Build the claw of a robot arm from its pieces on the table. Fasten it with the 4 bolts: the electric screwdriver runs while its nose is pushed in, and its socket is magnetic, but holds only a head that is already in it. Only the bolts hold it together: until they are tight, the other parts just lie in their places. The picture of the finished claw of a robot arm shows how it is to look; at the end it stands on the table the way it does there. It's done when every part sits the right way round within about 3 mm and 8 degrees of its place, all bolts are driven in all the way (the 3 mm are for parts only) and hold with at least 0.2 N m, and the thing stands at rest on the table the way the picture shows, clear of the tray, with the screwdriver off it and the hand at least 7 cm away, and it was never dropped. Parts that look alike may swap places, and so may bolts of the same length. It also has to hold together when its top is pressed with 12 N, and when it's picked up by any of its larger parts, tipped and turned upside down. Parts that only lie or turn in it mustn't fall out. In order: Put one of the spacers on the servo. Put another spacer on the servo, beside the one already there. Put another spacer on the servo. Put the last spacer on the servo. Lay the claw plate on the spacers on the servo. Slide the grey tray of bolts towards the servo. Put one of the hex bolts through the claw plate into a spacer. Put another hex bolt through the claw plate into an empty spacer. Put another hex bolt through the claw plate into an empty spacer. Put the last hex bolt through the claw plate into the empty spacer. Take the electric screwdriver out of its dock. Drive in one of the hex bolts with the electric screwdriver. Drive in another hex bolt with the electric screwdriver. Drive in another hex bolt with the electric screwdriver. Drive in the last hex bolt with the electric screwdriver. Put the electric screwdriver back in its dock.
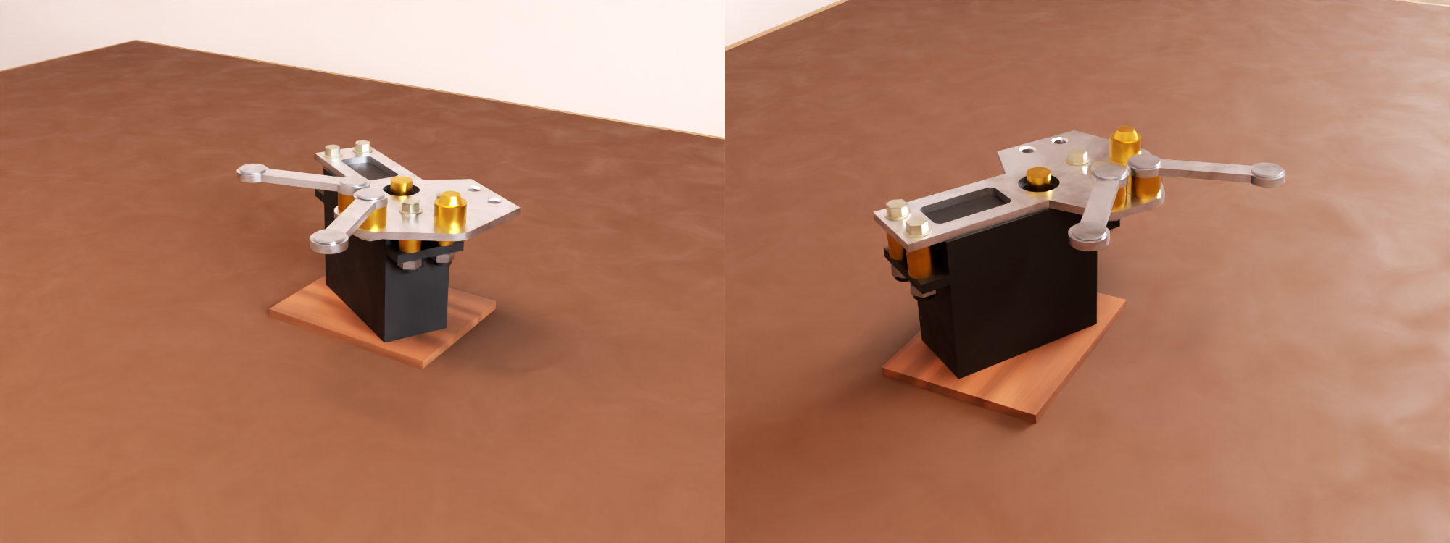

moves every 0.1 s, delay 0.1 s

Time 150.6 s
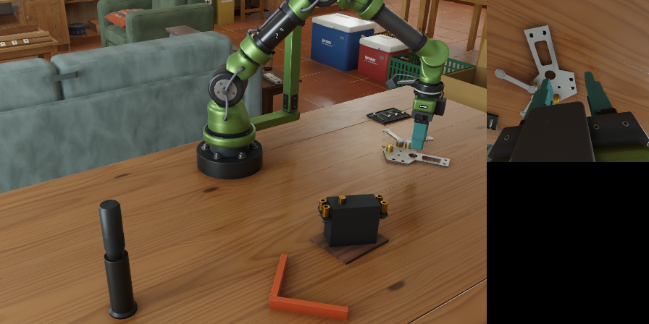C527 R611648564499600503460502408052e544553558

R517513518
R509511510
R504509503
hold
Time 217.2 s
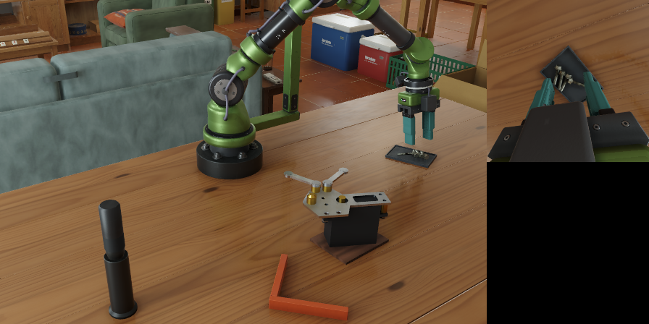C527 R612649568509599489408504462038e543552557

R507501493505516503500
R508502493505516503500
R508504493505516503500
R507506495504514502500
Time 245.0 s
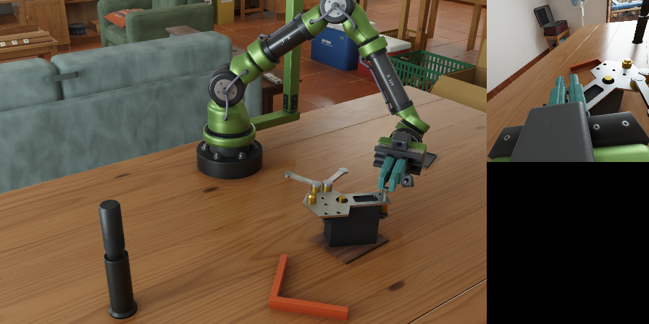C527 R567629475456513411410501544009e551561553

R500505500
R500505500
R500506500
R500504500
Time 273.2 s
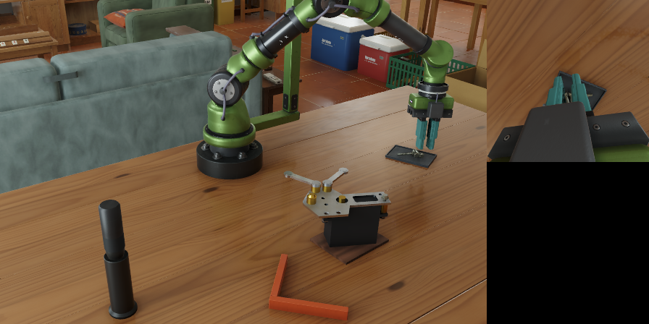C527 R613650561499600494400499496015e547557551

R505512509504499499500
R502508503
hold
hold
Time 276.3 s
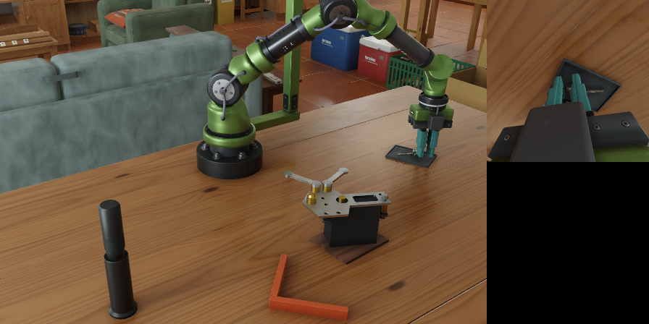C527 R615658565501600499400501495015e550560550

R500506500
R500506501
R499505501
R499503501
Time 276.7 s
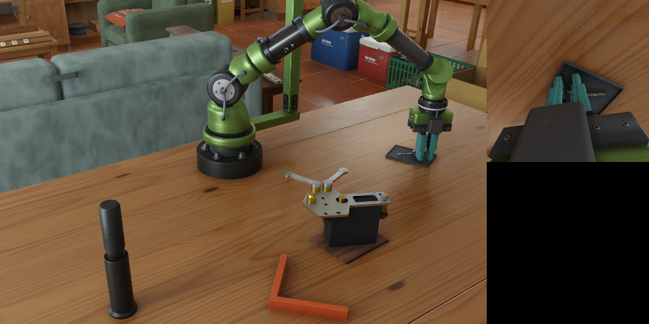C527 R615660565501600499400501495015e550561550

hold
hold
hold
Re500497511
hold
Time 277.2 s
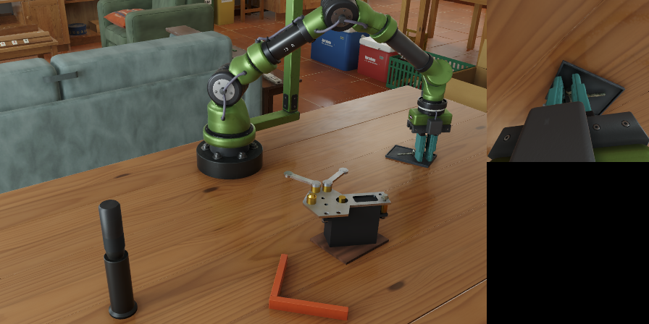C527 R615660565501600499400500495015e550561552

hold
hold
R500500500
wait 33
R500500500500500500485
hold
hold
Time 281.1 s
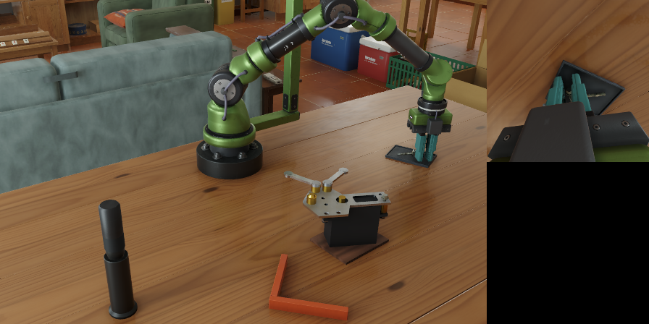C527 R615660565501600499400501495015e550561553

hold
hold
hold
hold
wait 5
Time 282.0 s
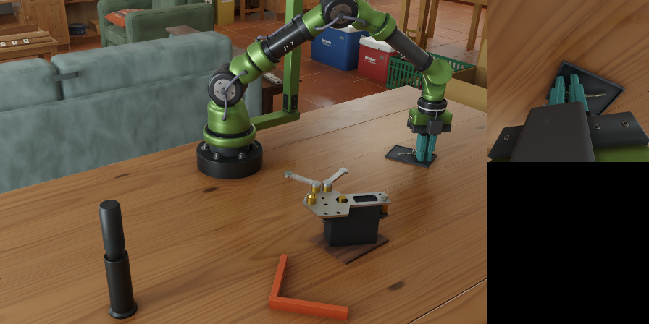C527 R615660565501600499400501495010e550561553

R501499497
R502499494
R502500492
R502501492
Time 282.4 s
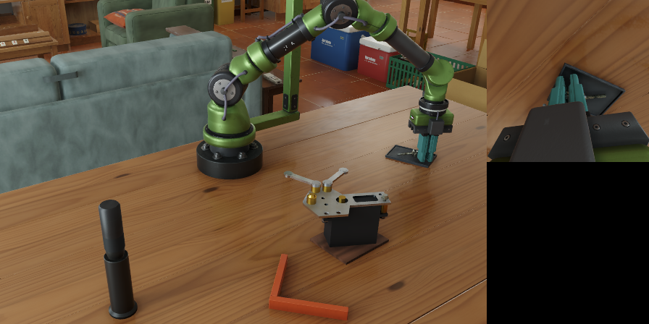C527 R616660563501600499400501495009e550561552

R502500495
R501500498
hold
hold
Re500499504
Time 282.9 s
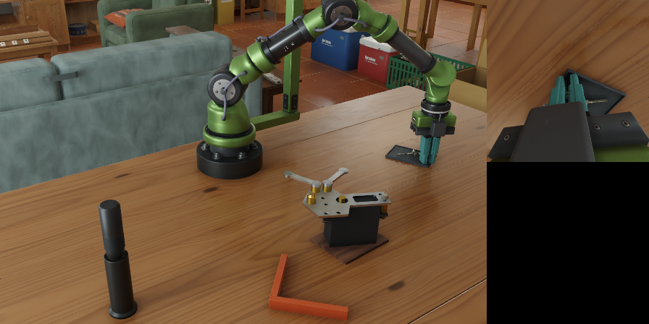C527 R616660562501600499400501495009e551561552

hold
hold
hold
R500500500500500500515
R500500500500500500507
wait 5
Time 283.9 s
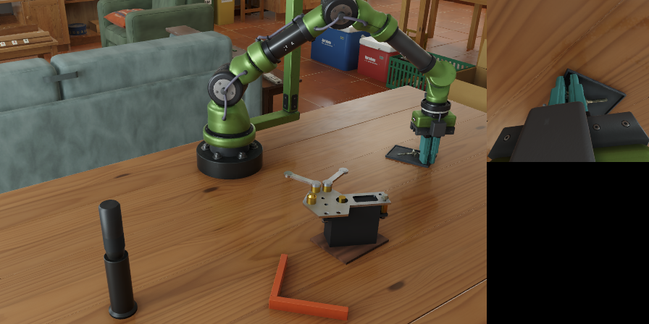C527 R616660562501600499400501495009e551561553

hold
hold
hold
hold
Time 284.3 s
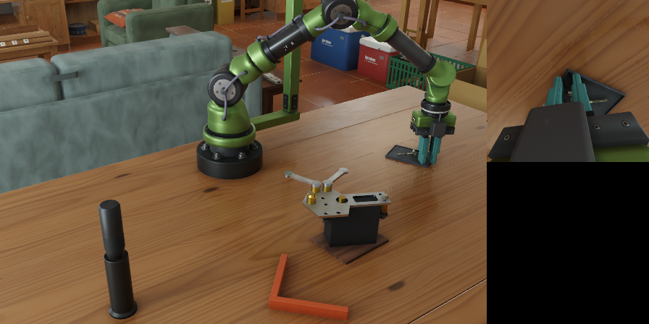C527 R616660562501600499400501495016e551561553

hold
hold
hold
hold
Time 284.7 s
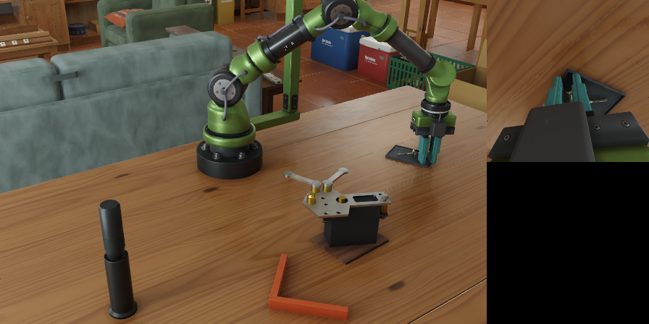C527 R616660562501600499400501495016e551561553

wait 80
R500496500
R500491500
R500487501502500500500
R500484501505500501500
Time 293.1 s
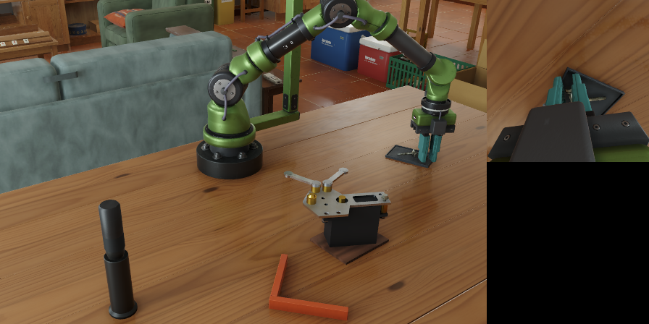C527 R616658562501600499400501495016e549560552

R500486502510500501500
R499491504515500501500
R500494505518499501500
R500494505518499501500
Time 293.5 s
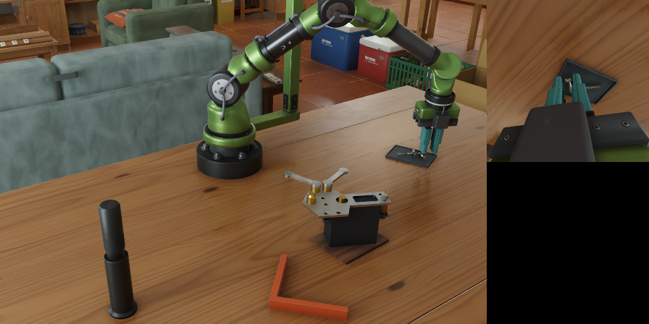C527 R616652563499599517400500495016e548560544

R500494505518500501500
R500494505518500501500
R500493504518500501500
R500494504518500501500
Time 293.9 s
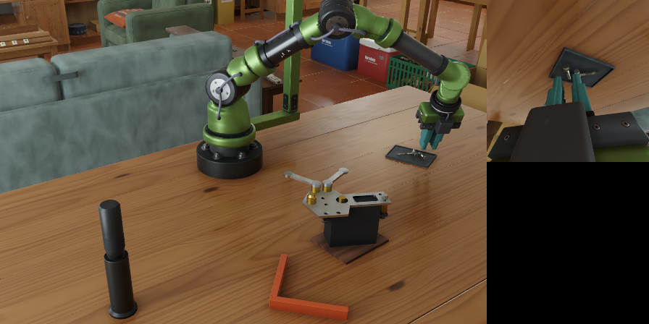C527 R616650565497590543400500494016e548564535

R501497505519499501500
R501500505519499501500
R500502504518500501500
R500502503517500501500
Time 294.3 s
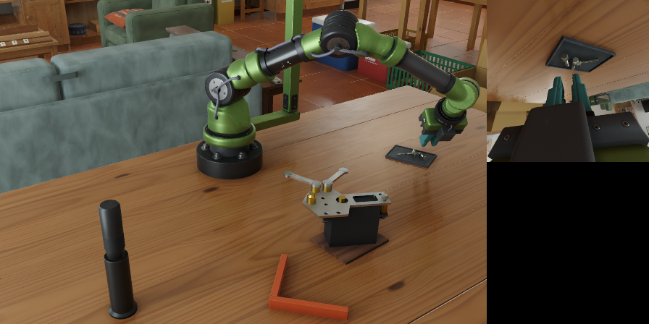C527 R616648567495575567400500493016e549573526

R500502502515500501500
R500502502513500501500
R500505502509500500500
R500509501
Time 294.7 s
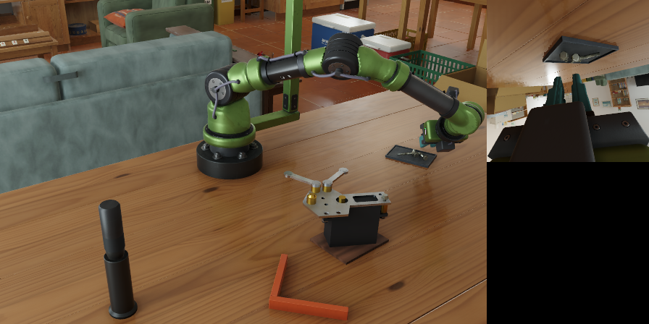C527 R616649568494559581400500493016e550582521

R500508500
hold
hold
hold
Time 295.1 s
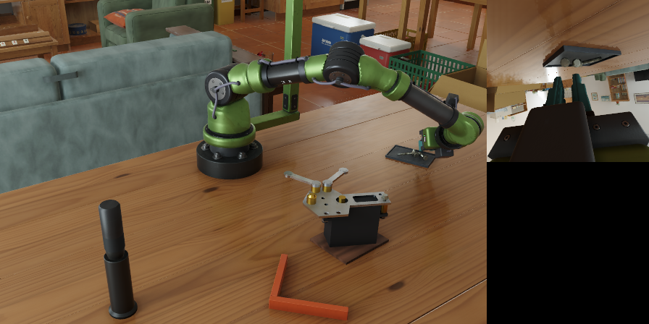C527 R616652568495557582400501493016e550583520

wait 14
R500502500
R500505500
R500506500
R500506500
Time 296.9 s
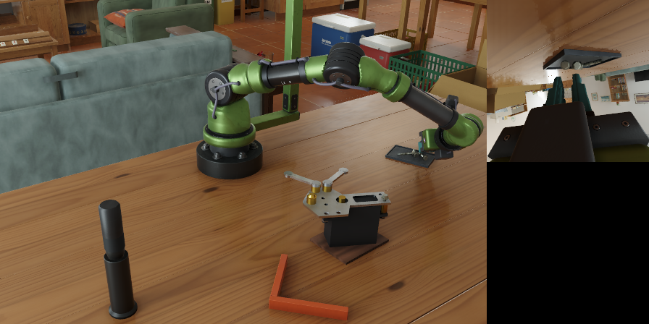C527 R616654568495557582400500493016e550584520

R500506499
R500505499
R500505500
R500506500
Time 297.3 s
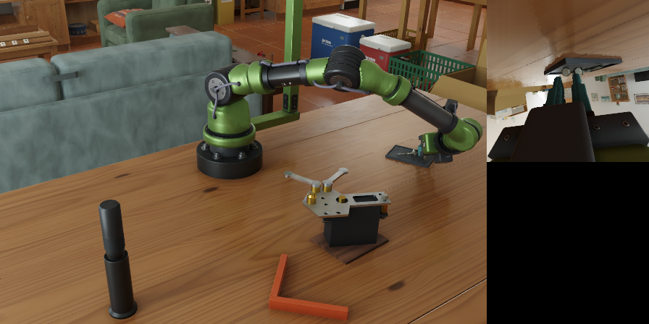C527 R616656568495557582400501493016e551586520

R499505500
R499503500
R500502500
hold
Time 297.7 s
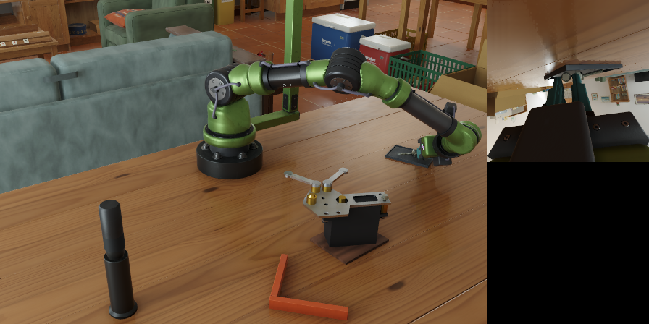C527 R616658568495557582400501493016e551587520

hold
hold
Re502494506
hold
hold
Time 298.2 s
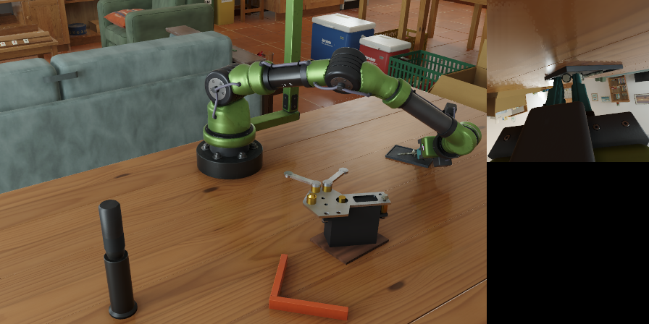C527 R616658568495558582400501493016e552585522

R500500500500501500484
hold
hold
hold
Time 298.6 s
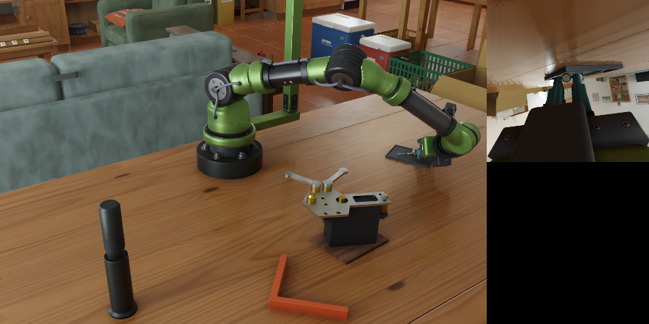C527 R616658568495557582400501494016e552585521

hold
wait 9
R500498500
R500493500
R499486499499501500500
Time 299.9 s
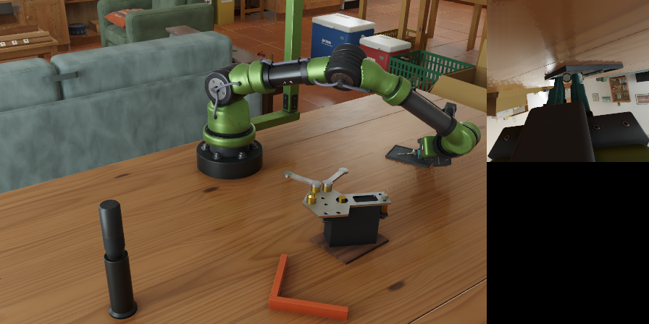C527 R616657568495558582400501494014e551584522

R498480496498504500500
R495479491495508500500
R490481483492512500500
R486483478491514501500
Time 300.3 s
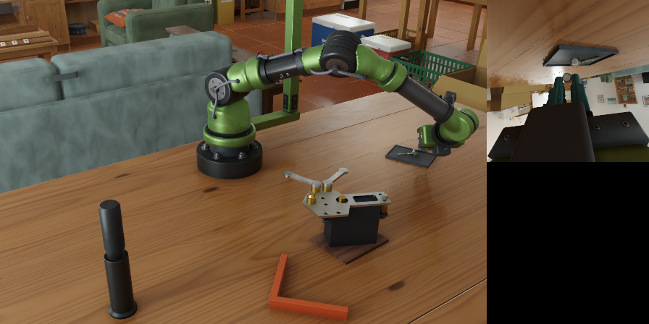C527 R614649565503562578400501503014e544571521

R484485476491515501500
R484487476490515502500
R484488477490515503500
R485488478491515503500
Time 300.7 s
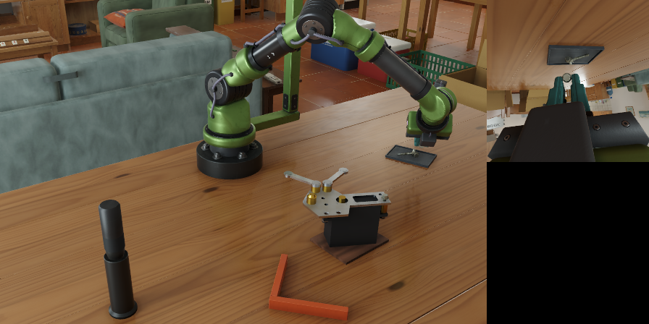C527 R608642555519573566403501526014e531555524

R485489478491515504500
R484489478491515504500
R484489478491515505500
R485490478492516506500
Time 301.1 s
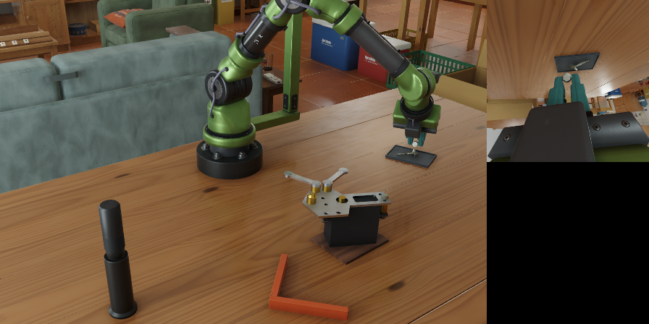C527 R601637545528582549412501548014e522544532

R485490479492515506500
R484491479492515506500
R484491479492515507500
R484491479493515507500
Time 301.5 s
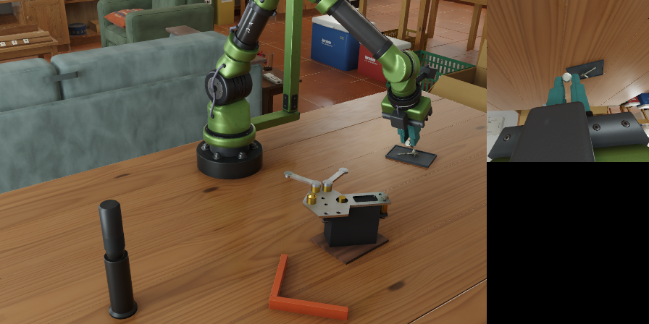C527 R594633535530590532426501567014e515538541

R483492479493515507500
R483493479494515508500
R483493480494515509500
R483493479494515509500
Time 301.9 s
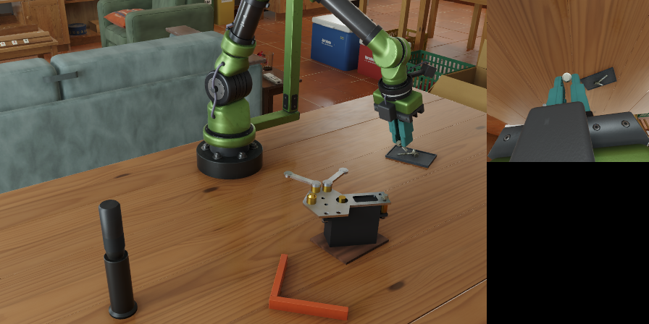C527 R586629526525596516444501583014e511535546

R483493479495516509500
R482494479496516509500
R481494480496515509500
R481495480497515509500
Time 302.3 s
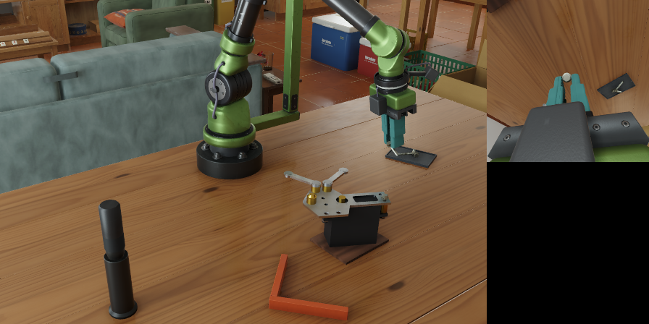C527 R579626516514599504465501594014e510534548

R481496480498515510500
R481496480498515510500
R480496480498516510500
R480497480499516510500
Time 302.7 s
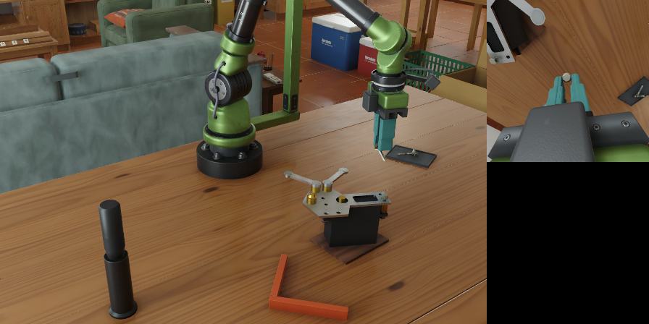C527 R570624507500600499488501599014e511535547

R480498480500515510500
R480498479500515510500
R479498479501515510500
R479498480502515510500
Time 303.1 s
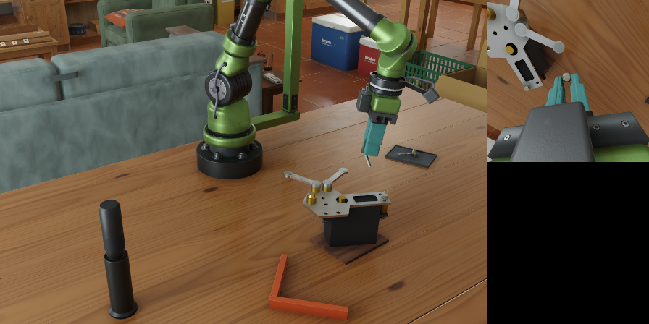C527 R561623498484599501511501599014e515537543

R479498480502515510500
R478499479502515510500
R478500479503515509500
R478500479504515509500
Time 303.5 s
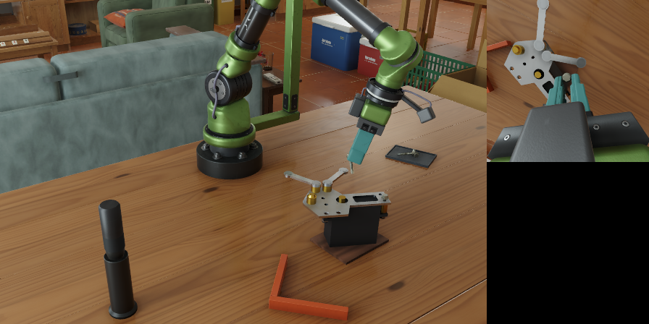C527 R551623489471595509534501594014e519541536

R477501478504516509500
R479503479504515508500
R482506482504512507500
R486509487503508505500
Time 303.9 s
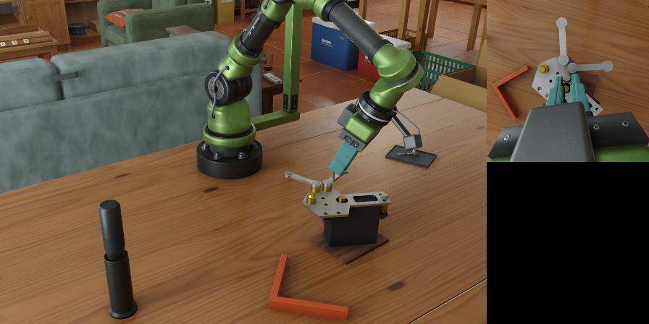C527 R542624479463590523555501584014e523548527

R493511493501504502500
R498509497e498503494
hold
hold
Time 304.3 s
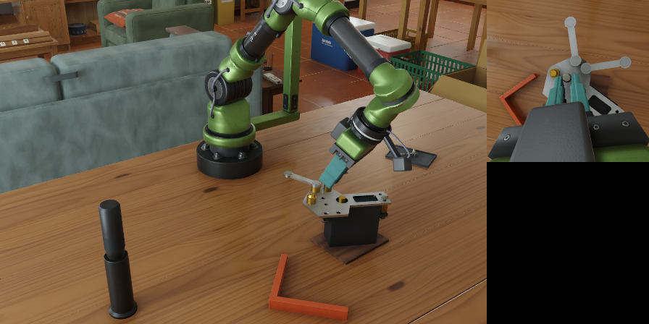C527 R539627477461588527559502581014e524550524

hold
hold
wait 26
R500502501501500500500
R500504501
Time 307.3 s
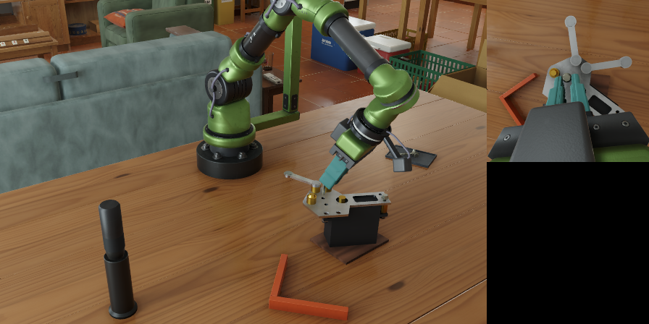C527 R539628477461588527559501581014e524550524

R500505501
R500504500
R500502500
R500501500
